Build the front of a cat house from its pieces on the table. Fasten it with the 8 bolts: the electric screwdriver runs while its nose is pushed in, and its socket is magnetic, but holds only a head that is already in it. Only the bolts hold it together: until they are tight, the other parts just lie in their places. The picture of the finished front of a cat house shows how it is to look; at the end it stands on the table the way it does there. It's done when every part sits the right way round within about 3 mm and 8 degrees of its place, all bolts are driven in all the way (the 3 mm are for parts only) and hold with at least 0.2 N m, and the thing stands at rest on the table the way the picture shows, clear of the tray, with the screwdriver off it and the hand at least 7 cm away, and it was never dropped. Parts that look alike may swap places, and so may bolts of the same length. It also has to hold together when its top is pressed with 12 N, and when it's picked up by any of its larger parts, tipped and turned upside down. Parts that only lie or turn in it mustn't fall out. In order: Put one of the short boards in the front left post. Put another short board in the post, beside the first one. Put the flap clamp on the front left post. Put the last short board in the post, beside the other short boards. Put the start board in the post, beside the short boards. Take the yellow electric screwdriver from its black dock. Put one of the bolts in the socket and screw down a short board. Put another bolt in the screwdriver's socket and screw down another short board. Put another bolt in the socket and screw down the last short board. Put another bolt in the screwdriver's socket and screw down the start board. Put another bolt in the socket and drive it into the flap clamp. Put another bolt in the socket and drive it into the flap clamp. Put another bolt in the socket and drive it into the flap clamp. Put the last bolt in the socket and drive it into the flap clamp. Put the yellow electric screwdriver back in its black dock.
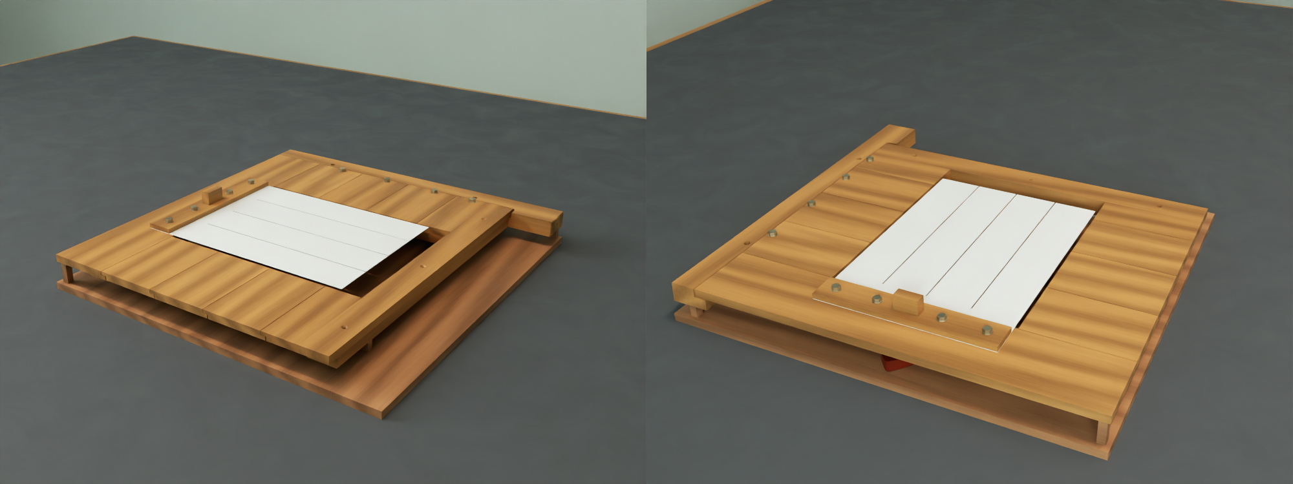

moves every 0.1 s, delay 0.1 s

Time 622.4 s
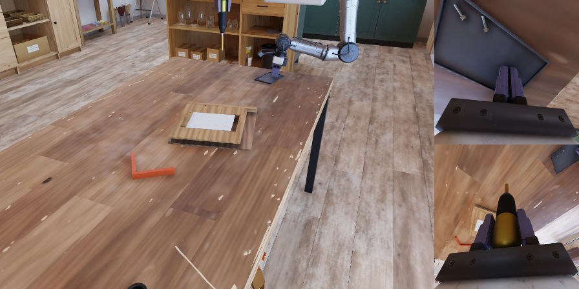C531 R506573656500600502590500544036e453536717 L576664700485599503524500597002e664628691

hold
hold
hold
hold
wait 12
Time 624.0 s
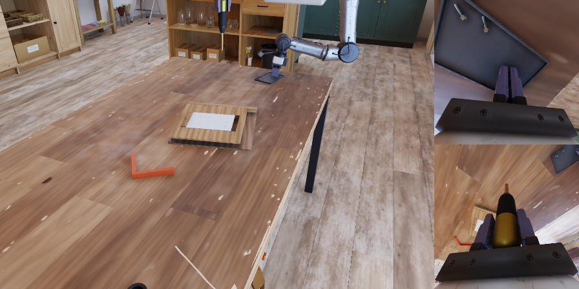C531 R506573656499600502590500544036e453536717 L577664700485599503524500597002e664628691

hold
hold
hold
hold
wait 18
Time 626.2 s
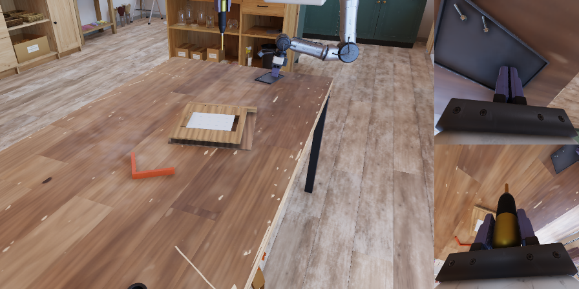C531 R506573656500600502590500544036e453536717 L577664700485599503524500597002e664628691

hold
hold
hold
hold
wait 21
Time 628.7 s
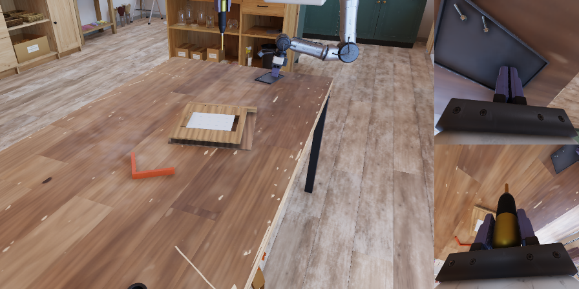C531 R506573656499600502590500544036e453536717 L577664700485599503524500597002e664628691

hold
hold
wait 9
R499500498500501500500 L500499499
R497504492500505500500 L500494499
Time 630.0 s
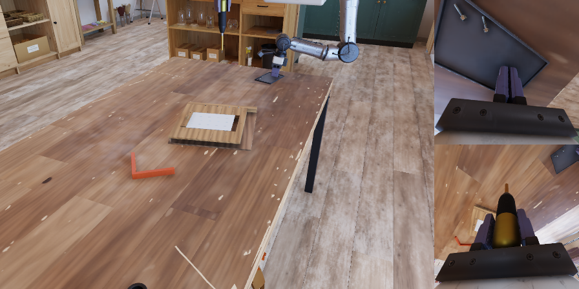C531 R506573656500600502590500544036e453536717 L577664700485599503524500597002e664628691

R495510485500511500500 L500485499
R493520475500518500500 L499475499
R492527468500524500500 L498470499
R492530465500527500500 L499472499
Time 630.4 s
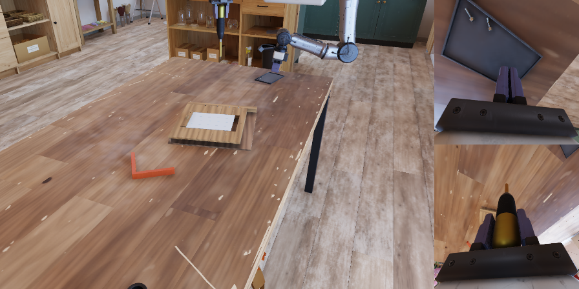C531 R503582645500600502598499519036e455540711 L576654699485599503524501597002e662628690

R491531463499527500500 L499478500
R490530463499527500500 L499488500
R491526467500524500500 L500497500
R494519475500518501500
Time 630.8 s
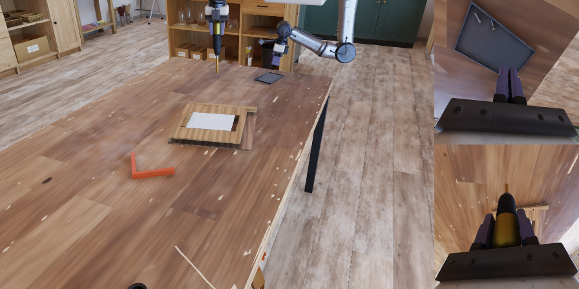C531 R499595630502600502598499480036e460547701 L576648699485599503524500597002e660628690

R496512484500511501500
R498505492500505500500
hold
hold
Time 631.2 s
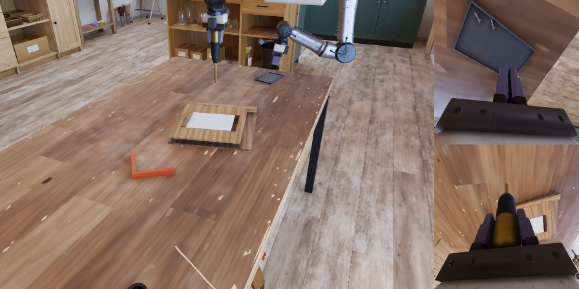C531 R498599625501600502595500469036e462549698 L576648700485599503524500597002e660628690

hold
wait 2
B506499500
B518499500
B531499499
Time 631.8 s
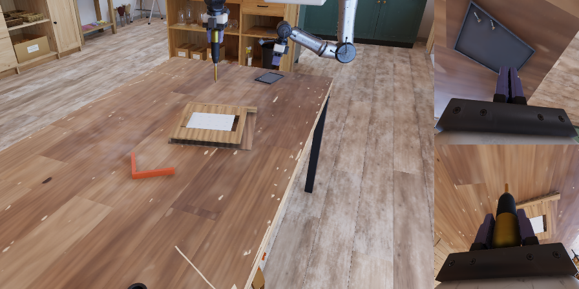C531 R498599625501600502595500470036e460549695 L576648699485599504524500597002e659628687

B542499499
B552498498
B558497498
B561498498
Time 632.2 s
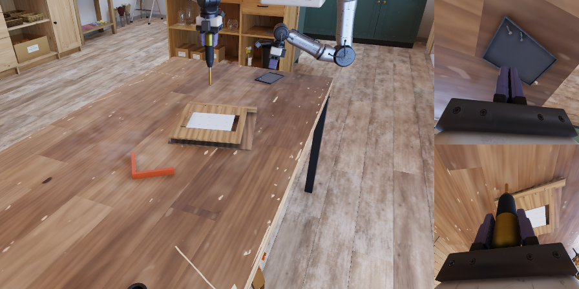C531 R489599606501600502595500469036e452549676 L568648680485599503524500597002e650628667

B561499499
B558498499
B552498499
B543499498
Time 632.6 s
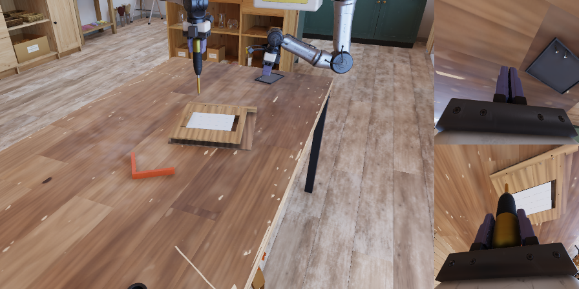C531 R478599582501600502595500469036e442549653 L557648655485599503525501597002e640628643

B532499499
B519500500
B507500500
hold
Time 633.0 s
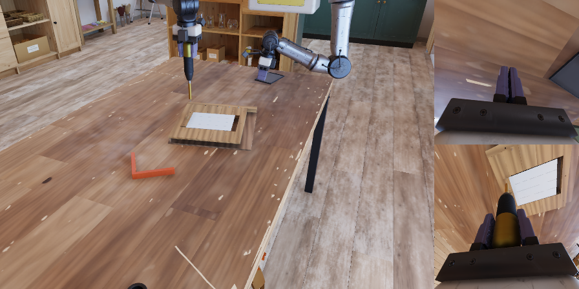C531 R473598570501600502595500469036e438549644 L552648644485599503525501597002e636628634

hold
hold
hold
hold
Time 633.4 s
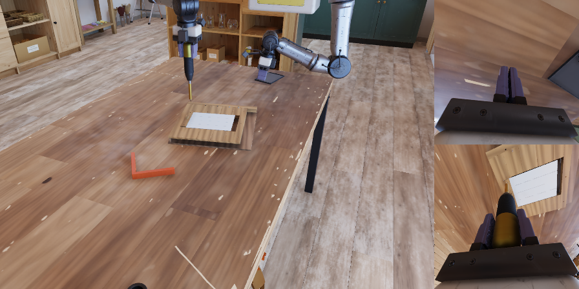C531 R473599572501600502595500469036e438549645 L553648645485599503525500597002e636628634

hold
hold
hold
hold
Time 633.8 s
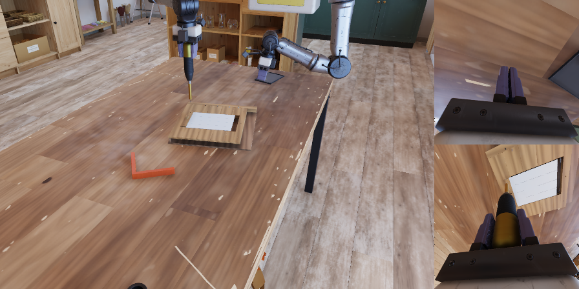C531 R473599572501600502595500469036e438549645 L552648645485599503525500597002e636628634

hold
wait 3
R500503499
R500508498
R500512499
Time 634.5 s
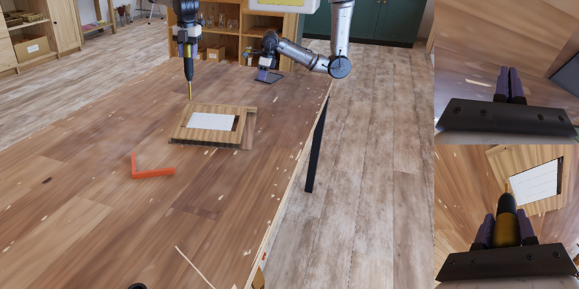C531 R473600571501600502595500468036e438550645 L552648645485599503525500597002e636628634

R500513500
R500508500
R500502500
hold
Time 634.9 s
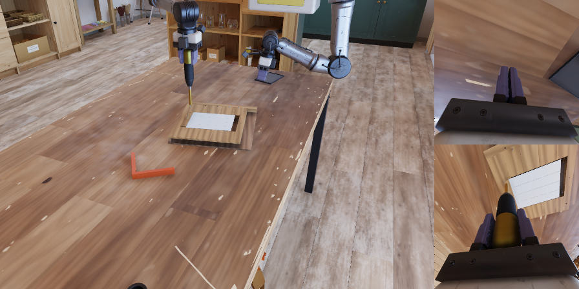C531 R474605571501600502595500469036e438552644 L552648645485599503525500597002e636628634

hold
hold
hold
hold
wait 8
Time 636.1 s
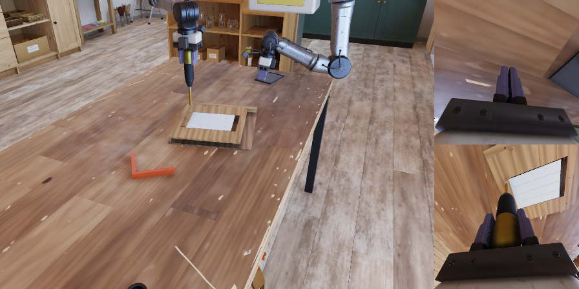C531 R473605571501600502595500469036e438552645 L552648645485599503525500597002e636628634

hold
hold
hold
hold
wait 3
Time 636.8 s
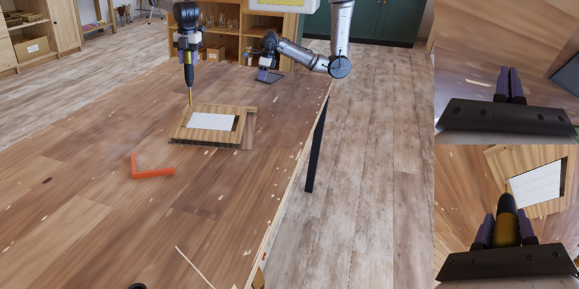C531 R473605571501600502595500469036e438552645 L552648645485599503525500597002e636628634

hold
hold
hold
hold
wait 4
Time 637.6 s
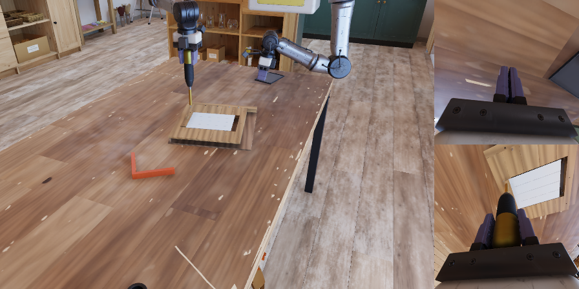C531 R473605571501600502595500469036e438552645 L552648645485599503525500597002e636628634

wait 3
R499500499
R499503498
R499506497
R498507497
